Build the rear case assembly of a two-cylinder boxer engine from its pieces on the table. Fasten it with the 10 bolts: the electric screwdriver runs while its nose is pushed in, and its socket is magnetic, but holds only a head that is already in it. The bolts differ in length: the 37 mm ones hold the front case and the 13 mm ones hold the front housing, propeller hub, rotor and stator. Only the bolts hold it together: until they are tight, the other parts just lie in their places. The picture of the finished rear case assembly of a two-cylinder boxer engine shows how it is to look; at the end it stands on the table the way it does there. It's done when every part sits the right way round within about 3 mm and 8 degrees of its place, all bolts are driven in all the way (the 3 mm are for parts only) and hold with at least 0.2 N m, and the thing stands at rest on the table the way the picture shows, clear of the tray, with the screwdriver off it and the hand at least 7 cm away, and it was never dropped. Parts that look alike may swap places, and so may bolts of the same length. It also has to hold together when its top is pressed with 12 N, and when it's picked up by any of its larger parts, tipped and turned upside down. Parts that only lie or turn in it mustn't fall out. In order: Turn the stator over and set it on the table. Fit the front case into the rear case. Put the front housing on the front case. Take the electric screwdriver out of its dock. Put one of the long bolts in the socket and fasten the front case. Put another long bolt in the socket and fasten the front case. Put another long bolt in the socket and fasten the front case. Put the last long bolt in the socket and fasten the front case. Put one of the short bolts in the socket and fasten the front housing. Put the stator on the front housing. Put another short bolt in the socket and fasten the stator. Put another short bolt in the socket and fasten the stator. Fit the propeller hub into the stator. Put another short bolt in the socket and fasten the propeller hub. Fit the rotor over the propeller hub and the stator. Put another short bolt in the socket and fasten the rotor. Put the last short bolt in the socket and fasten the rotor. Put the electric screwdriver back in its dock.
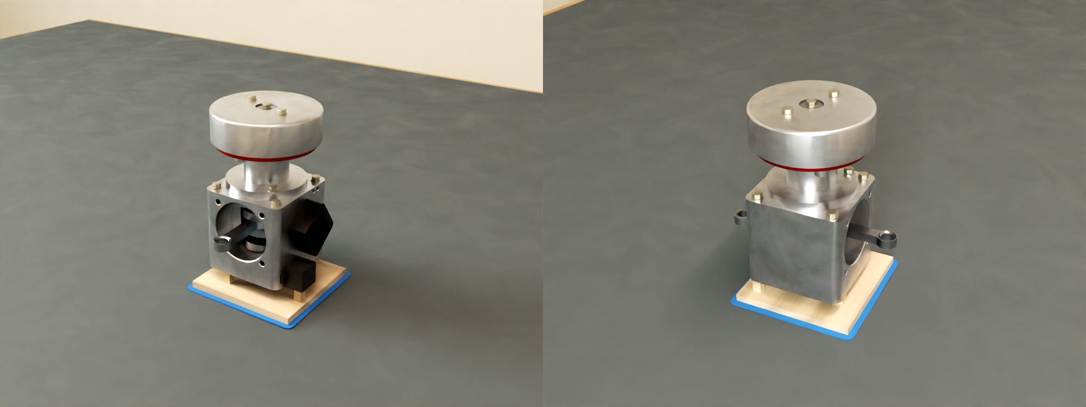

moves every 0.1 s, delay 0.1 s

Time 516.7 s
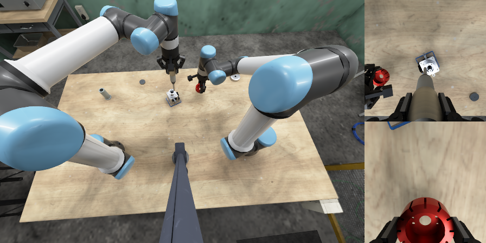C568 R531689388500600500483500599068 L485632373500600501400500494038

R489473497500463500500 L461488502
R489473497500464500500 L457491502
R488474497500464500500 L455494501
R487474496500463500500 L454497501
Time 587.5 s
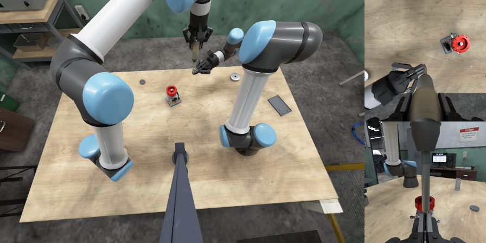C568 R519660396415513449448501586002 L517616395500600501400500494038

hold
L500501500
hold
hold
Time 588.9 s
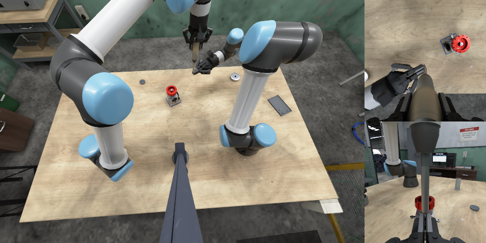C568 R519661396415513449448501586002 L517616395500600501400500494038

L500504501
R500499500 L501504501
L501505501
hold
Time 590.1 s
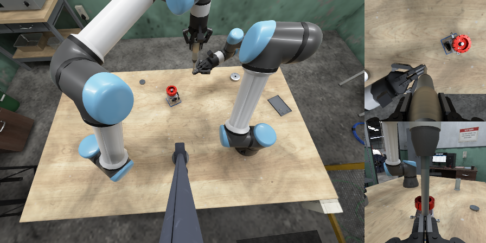C568 R519661396415513449449501586001 L517617395500600501400500494038

hold
hold
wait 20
R500500500500500500514
R500500500500500500508
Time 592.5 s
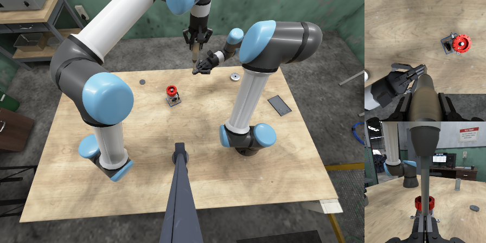C568 R519661396415513449448501586003 L517617395500600501400500494038

hold
R502500501
R504499503
R509498506
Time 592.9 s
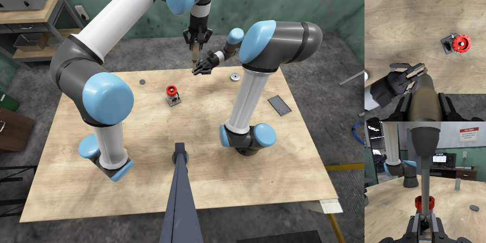C568 R519661397415513449448501586014 L517617395500600501400500494038

R513498508501499500500
R516498507503498499500 L497500498
R515499505505496497500 L493501495
R513499500511493494500 L487502490
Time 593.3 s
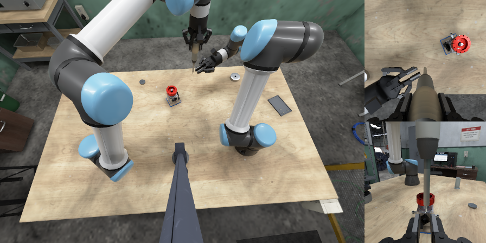C568 R525660400416515448447499585014 L516617395500600501400500494038

R510501495516489492500 L480504485
R508501491519487490500 L474505481
R508502489521486489500 L470506478
R508501489522486488500 L468507477
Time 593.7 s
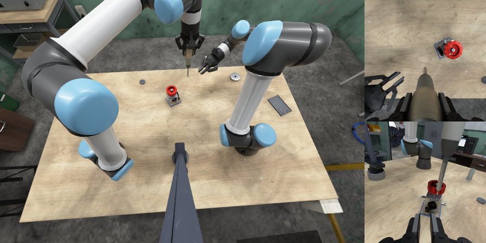C568 R530660397429538441433487573014 L506620388500600502400500494038

R508501489521486488500 L467507476
R508501490521487489500 L467507476
R508501490521487489500 L467506476
R508501490521486488500 L471508479
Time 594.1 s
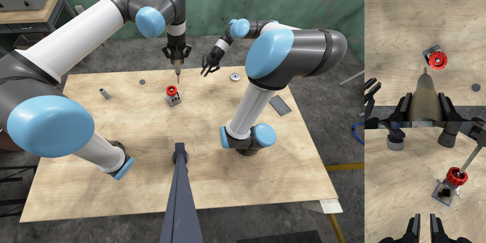C568 R534661392449566445417479552014 L492624378500600502400500494038

R508501490522486488500 L475510481
R508501490522486488500 L481512487
R508500490522486488500 L488511492
R508500490522486489500 L494510496
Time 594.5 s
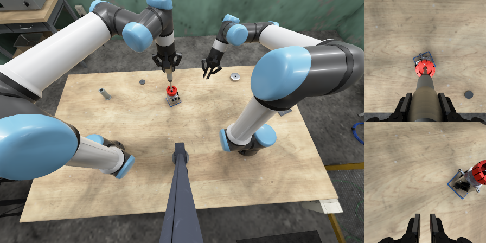C568 R537662388472588462405482527014 L482629370500600502400500494038

R508500491522486489500 L498507498
R507500492520487489500 L500503500
R506500492518488490500
R505500493515491492500
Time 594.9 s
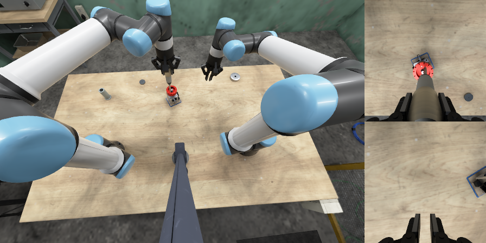C568 R541662385492599487400493503014 L481632370500600501400500494038

R503500494510494495500
R502500497505497497500
hold
hold
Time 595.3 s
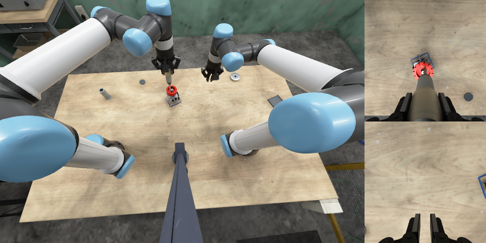C568 R542662383499600499400499494014 L481632370500600501400500494038

hold
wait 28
L500501500
L500503500
L500504500
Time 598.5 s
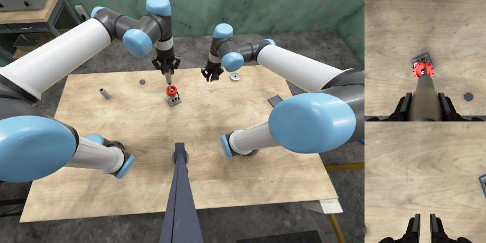C568 R542662383500600499400500494014 L481632370500600502400500494038

L500504500
L500503500
L500502500
L500502500
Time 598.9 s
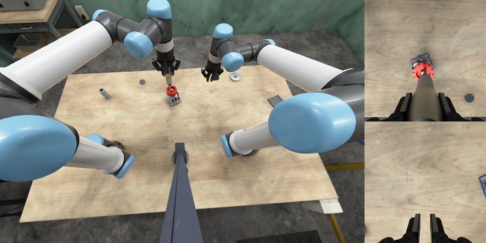C568 R542662383500600499400500494014 L481634370500600501400500494038

L500502500
L500502500
L500502500
L500503500
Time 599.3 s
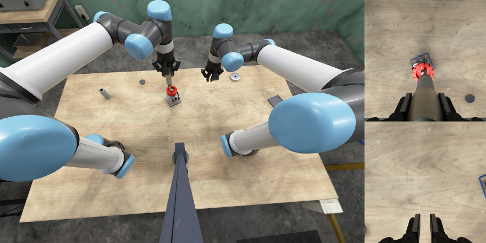C568 R542662383500600499400500494014 L481635370500600501400500494038

L500503500
L500503500
L500502500
L500501500
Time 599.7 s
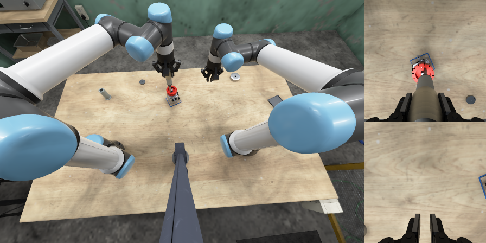C568 R542662383500600499400500494014 L481637370500600501400500494038

L500499500
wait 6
L500500500
L500501500
L500503500
L500505500
L500506500
L500506500
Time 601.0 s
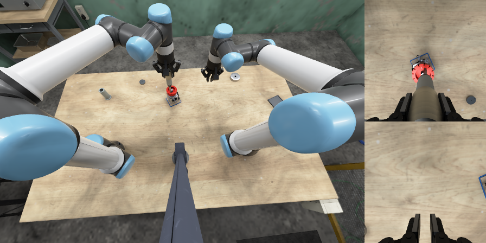C568 R542662383500600499400500494014 L481638370500600501400500494038

hold
L500505500
hold
hold
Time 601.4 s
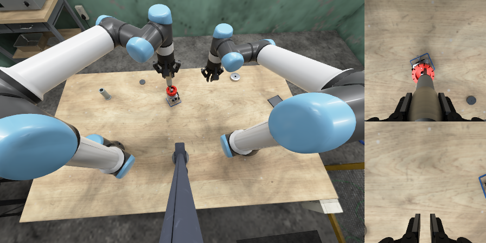C568 R542662383500600499400500494014 L481638370500600501400500494038

hold
L500505500
hold
L500505500
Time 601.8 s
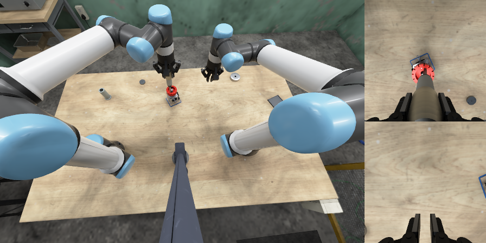C568 R542662383500600499400500494014 L481638370500600501400500494038

hold
L500505500
hold
hold
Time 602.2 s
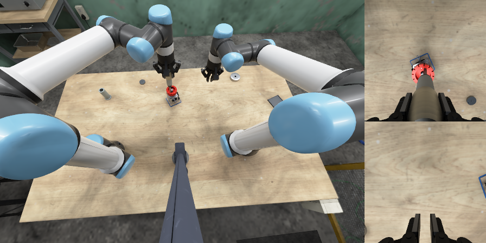C568 R542662383500600499400500494014 L481638370500600501400500494038

L500505500
hold
hold
hold
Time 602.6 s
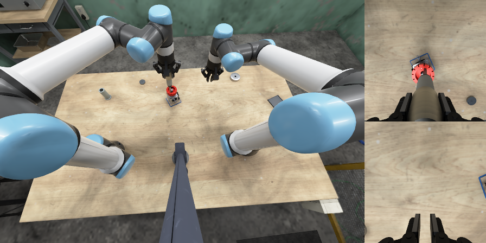C568 R542662383500600499400500494014 L481639370500600501400500494038

hold
hold
hold
hold
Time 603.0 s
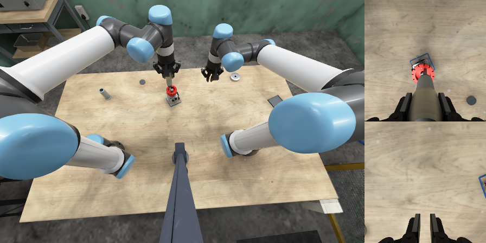C568 R542662383500600499400500494014 L481639370500600501400500494038

hold
hold
L500505500
hold
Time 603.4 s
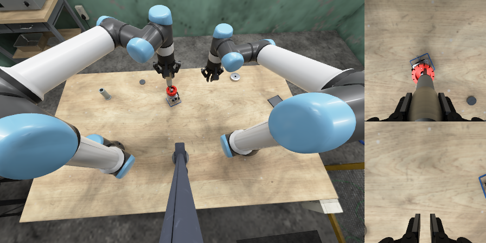C568 R542662383500600499400500494014 L481639370500600501400500494038

hold
hold
hold
hold
